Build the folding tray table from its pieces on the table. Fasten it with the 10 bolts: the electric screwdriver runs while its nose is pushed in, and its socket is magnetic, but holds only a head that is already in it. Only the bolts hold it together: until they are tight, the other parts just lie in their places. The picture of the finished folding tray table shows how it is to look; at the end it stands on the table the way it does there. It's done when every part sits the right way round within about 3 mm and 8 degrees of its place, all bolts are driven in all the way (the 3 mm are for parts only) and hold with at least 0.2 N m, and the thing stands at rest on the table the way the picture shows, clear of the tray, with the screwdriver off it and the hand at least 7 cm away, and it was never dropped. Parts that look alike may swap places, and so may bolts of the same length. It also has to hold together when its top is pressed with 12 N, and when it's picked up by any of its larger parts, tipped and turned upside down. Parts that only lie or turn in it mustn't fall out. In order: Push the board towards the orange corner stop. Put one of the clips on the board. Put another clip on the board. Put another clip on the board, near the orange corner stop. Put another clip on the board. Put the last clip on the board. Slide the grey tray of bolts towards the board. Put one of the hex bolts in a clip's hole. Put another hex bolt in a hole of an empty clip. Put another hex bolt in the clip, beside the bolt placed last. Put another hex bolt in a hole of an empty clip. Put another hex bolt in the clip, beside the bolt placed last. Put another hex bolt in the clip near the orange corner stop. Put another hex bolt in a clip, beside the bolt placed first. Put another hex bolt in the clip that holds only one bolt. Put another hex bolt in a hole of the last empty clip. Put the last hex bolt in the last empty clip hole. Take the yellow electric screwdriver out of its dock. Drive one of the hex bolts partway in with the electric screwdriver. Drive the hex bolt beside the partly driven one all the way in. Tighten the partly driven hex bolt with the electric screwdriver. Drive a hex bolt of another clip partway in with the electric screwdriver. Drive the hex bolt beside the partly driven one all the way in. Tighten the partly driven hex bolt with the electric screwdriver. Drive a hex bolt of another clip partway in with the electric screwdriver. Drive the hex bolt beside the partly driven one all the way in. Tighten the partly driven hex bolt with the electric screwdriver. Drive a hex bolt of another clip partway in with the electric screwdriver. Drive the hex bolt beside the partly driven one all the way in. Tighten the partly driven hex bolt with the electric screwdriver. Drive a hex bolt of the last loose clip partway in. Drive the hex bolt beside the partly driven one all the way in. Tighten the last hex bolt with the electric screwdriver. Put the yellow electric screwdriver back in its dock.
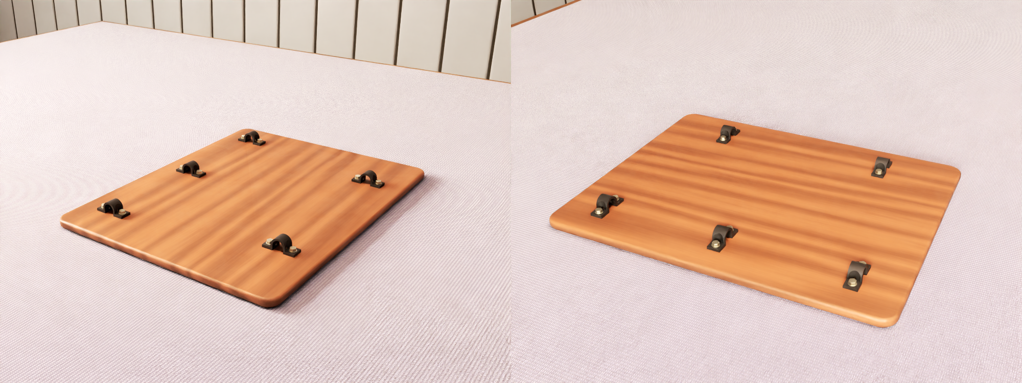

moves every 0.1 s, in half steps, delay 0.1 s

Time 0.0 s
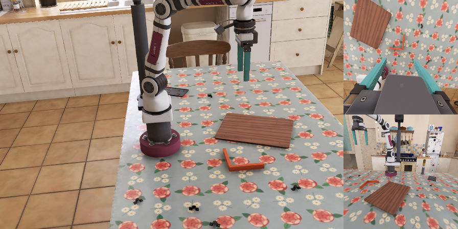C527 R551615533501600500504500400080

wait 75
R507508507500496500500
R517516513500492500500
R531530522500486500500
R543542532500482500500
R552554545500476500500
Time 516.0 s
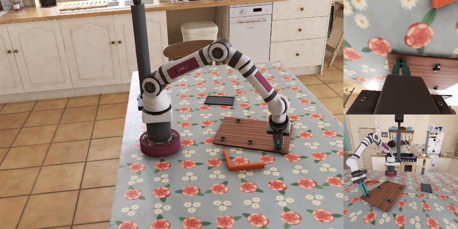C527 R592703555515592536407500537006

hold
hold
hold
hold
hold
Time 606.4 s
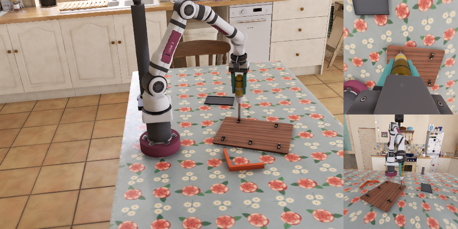C527 R563669619506600506593497463036

R465504509493498487500
R464508512491498486500
R464510512491500486500
R466512513491500486500
R468512513493500487500
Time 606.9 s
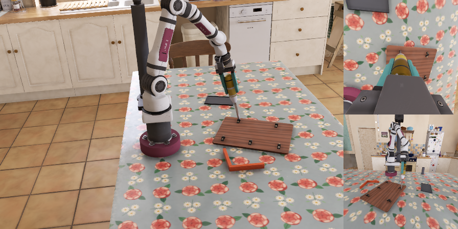C527 R555670621528596497590473465036

R469512510494500489500
R473510510496500493500
R481508506499502494500
R490504502499504496500
R498498500500502498500
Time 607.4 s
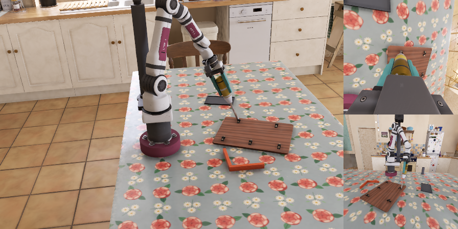C527 R549672624541591492585459467036

R502492500
R502486500
R502486498500502500500
R505486495501502504500
R510484490504500509500
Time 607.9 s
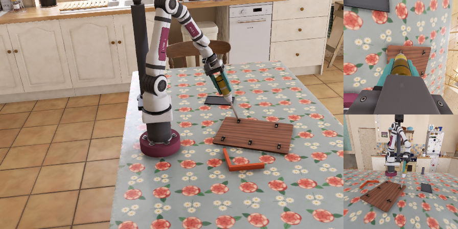C527 R550670624540591491585459466036

R518484486505500515500
R523486481508502519500
R526486476509502523500
R527486474509500525500
R527488472511500526500
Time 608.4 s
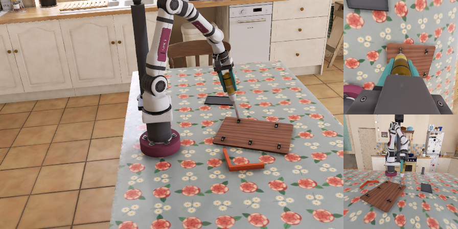C527 R555666619524597497590477463036

R529494472512500528500
R524494477511498522500
R517496482508498517500
R508498490504500507500
R503498495500500502500
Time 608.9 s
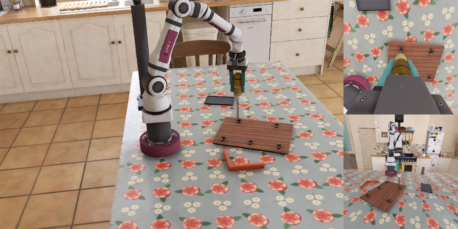C527 R561665613503600506593499463036

hold
R500498500
hold
hold
hold
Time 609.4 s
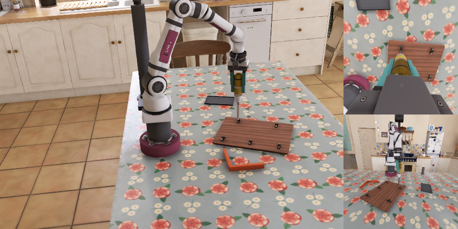C527 R561665613503600506593499463036

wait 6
R502498502
R505504503
R502510502
R500512500
R500510500
R500508500
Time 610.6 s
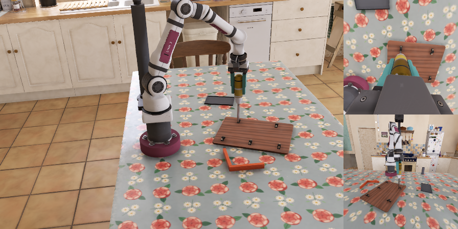C527 R562668613503600506593499463036

R500506500
R500506500
R500506500
R500506500
hold
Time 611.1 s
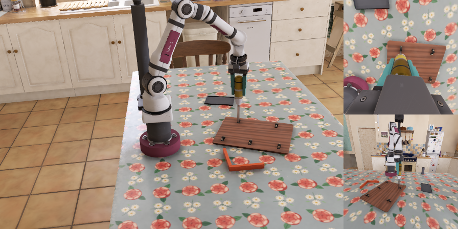C527 R562669613503600506593499463036

hold
R500506500
hold
hold
hold
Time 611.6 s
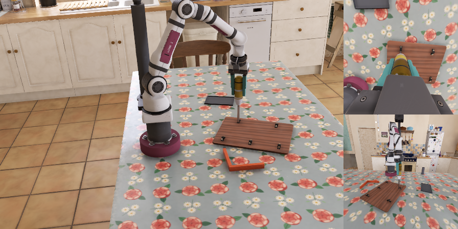C527 R562669613503600506593499463036

R500506498
hold
R500506500
R500506500500500500500
hold
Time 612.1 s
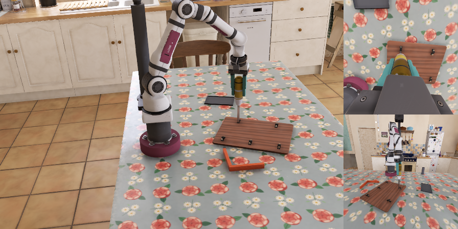C527 R562669613503600506593499463036

hold
R498506500
hold
hold
R500506500
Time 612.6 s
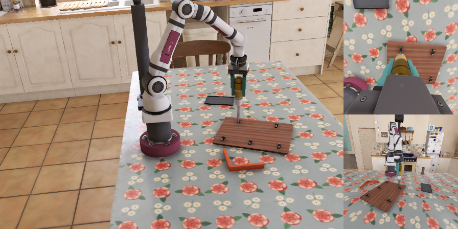C527 R562670613503600506593499463036

hold
hold
hold
R500506500
hold
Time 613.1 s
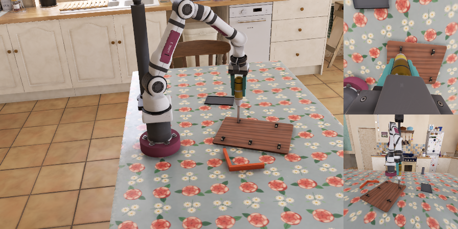C527 R562670613503600506593499463036

hold
R498506500
hold
hold
R500506500
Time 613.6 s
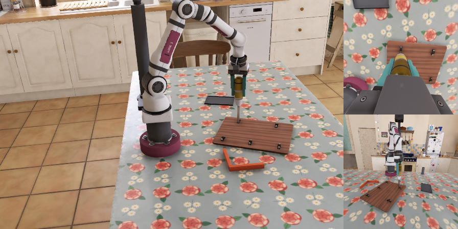C527 R562670613503600506593499463036

hold
hold
hold
R498508500
hold
R500506500
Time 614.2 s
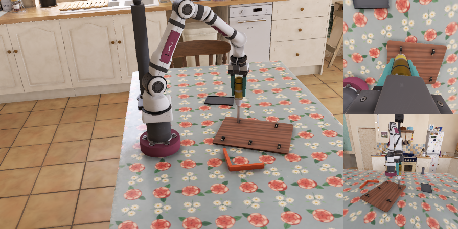C527 R562670613503600506593499463036

hold
hold
hold
hold
hold
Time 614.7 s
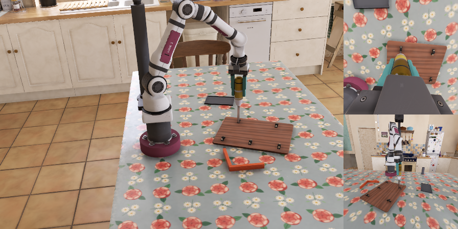C527 R562670613503600506593499463036

hold
hold
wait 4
R500504498
R507498496503500504500
R517492492506500507500
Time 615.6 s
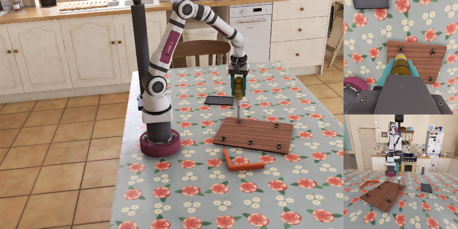C527 R562670613503600507593500463036

R525498491507502513500
R533502489507502515500
R536504488508502517500
R536506487510500518500
R534508485510500518500
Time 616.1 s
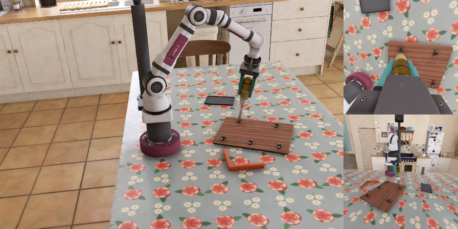C527 R570670610482597515590523464036

R528510488509500516500
R525510491507500515500
R521510492507500513500
R515506495506500509500
R508502498503500505500
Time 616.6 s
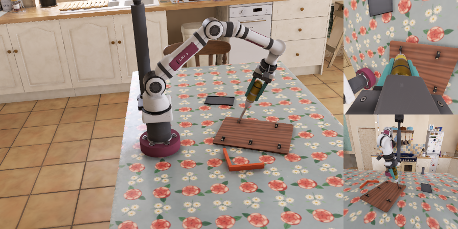C527 R575671608466591521585540467036

R502496500
R500490500500502500500
R502486500
R509486496499500496500
R525480491495500487500
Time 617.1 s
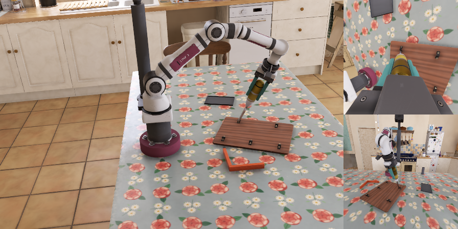C527 R576670607465591522585541466036

R544474485489500476500
R565472477485500464500
R578476472483500457500
R572484473486500460500
R556492476487500468500
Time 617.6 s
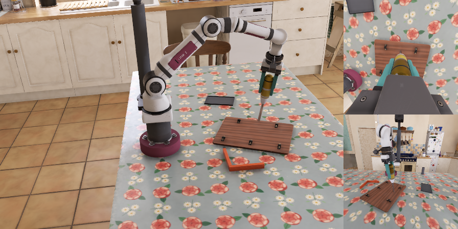C527 R592664602494599510592509463036

R533498483492500481500
R514502491496500491500
R504502497
hold
hold
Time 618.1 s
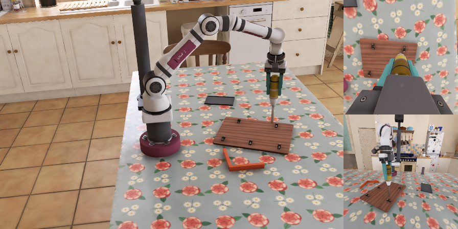C527 R597665599503600507593499463036

hold
hold
hold
hold
hold
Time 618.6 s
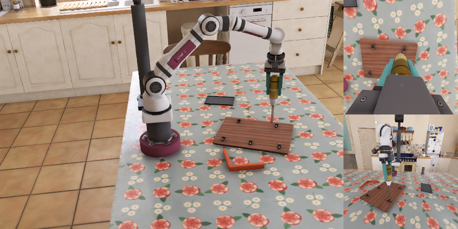C527 R597665599503600507593499463036

hold
hold
hold
hold
hold
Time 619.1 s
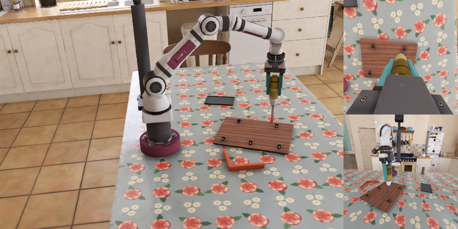C527 R597665599503600507593499463036

R500498502500500498500
R501500506497500496500
R504502511494500493500
R508504517492500491500
R508504519490500490500
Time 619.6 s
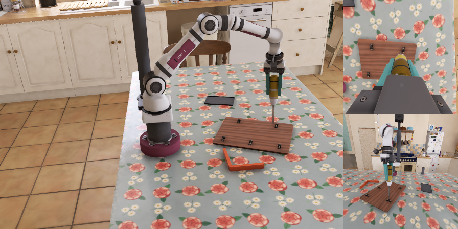C527 R597665601507600504593495463036

R506504521490500490500
R506502519494500491500
R505502515496500493500
R502498508
hold
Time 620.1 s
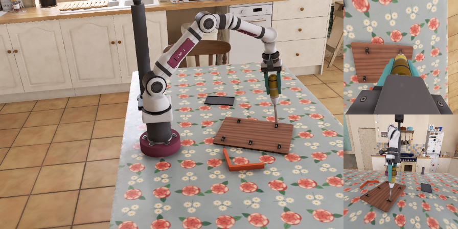C527 R599667606515599497592485463036

R500496500
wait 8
R500500500
hold
R500500500
hold
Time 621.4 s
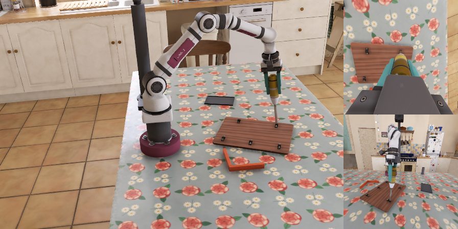C527 R599667606515599498592485463036

hold
R500500500
hold
hold
R502498500
R502500500
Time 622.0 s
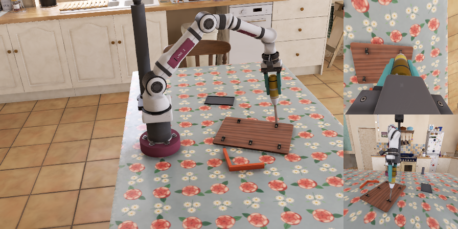C527 R599667606515599498592485463036

hold
hold
R500500502
hold
hold
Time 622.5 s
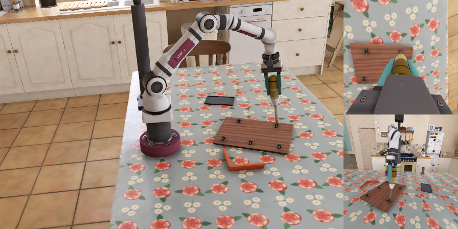C527 R599668606515599497592485463036

R500500500
hold
hold
hold
R500498500
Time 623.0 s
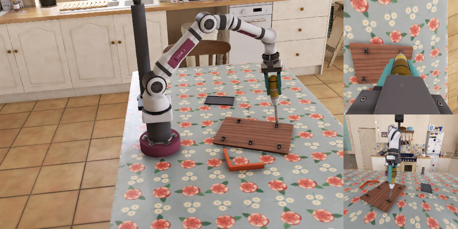C527 R599668606515599497592485463036

hold
hold
R500500500
hold
hold
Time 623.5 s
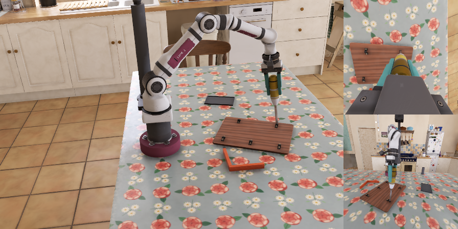C527 R599668606515599497592485463036

hold
hold
hold
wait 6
R502498500
R505498497502500502500
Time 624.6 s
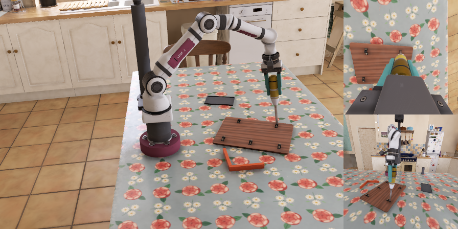C527 R599668606515599497592485463036

R507498494503500504500
R507498494505500503500
R509498494505500503500
R511498494505500505500
R511500492505500505500
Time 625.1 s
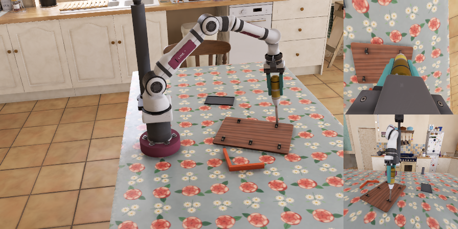C527 R601668605510599501592491463036

R509498492505500505500
R507498494505500505500
R507500494505500503500
R505500495505500503500
R504498497503500504500
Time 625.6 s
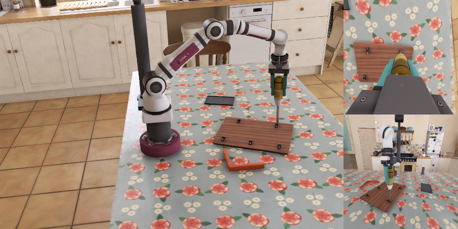C527 R603668603505600506593497463036

hold
hold
R500500498
hold
hold
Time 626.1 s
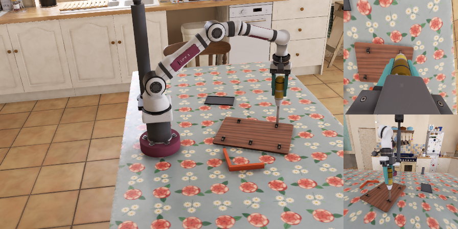C527 R603668603504600507593499463036

R500500500500500500500
hold
hold
hold
hold
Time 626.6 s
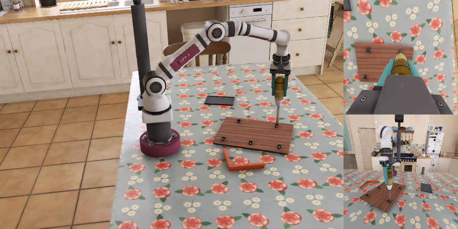C527 R603668602504600507593499463036

hold
hold
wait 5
R498500500
hold
hold
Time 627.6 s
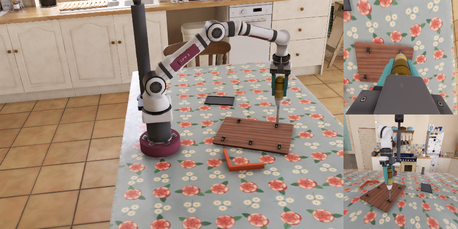C527 R603668603504600507593499463036

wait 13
R500498500
R500498502
R498498502
R496500503
R496500501
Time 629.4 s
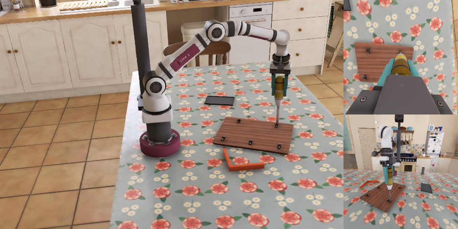C527 R603668603504600506593498463036

R496500499
R499498496
R499498496
R501498496
R502500498
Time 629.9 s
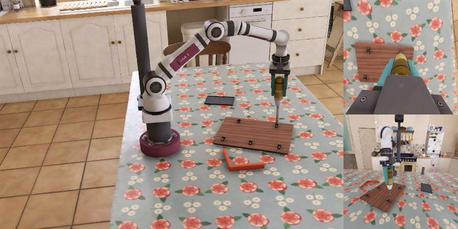C527 R603668602504600507593499463036

R502500500
R502500502
hold
hold
R498498500
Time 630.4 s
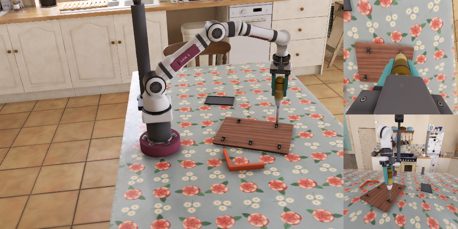C527 R603668603503600507593499463036

hold
hold
hold
R500500498
hold
